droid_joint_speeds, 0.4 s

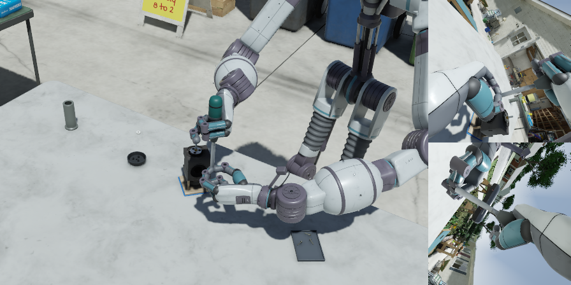R joints 36 17 -43 102 -17 -28 -42, 791 51 326, 98 -18 -1, 18 98 5, 0, tips 47 73 130, 29 47 86, 8 46 85. L joints 35 32 -38 75 131 -41 6, 718 69 174, -16 -99 3, -96 16 21, 0, tips 24 -51 133, 28 -66 135, 9 -55 83. Torso joints 563. Base. Camera 1482 913 1112, -54 -59 -60, -76 64 5

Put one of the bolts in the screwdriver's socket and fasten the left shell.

[0.00, 0.00, 0.00, 0.00, 0.00, 0.00, 0.00, 1.00, 0.000, 0.000, 0.000, 0.000, 0.000, 0.000, 0.000, 0.000, 0.000, -0.01, -0.01, 0.01, -0.03, 0.00, -0.02, -0.03, 1.00, 0.000, 0.000, 0.000, 0.000, 0.000, 0.000, 0.000, 0.000, 0.000, 0.000, 0.000, 0.000, 0.000]
